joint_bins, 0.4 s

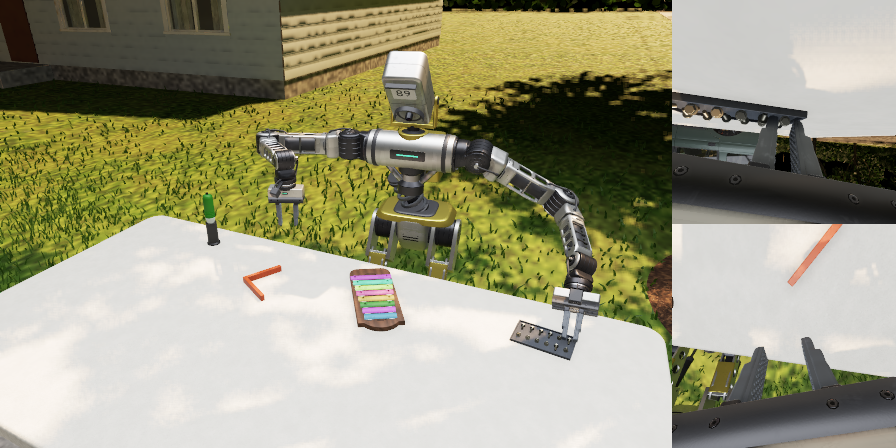R joints 87 80 -82 122 -88 94 25, 349 -330 153, 0 0 -100, 31 -95 0, 40. L joints -16 63 7 84 -90 26 -36, 479 535 20, 82 -6 -57, 14 99 9, 15. Torso joints 345. Base. Camera 1642 364 835, -84 -34 -43, -37 93 -2

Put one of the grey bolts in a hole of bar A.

128 128 128 128 128 128 128 93 128 128 128 128 128 128 128 21 128 128 128 128
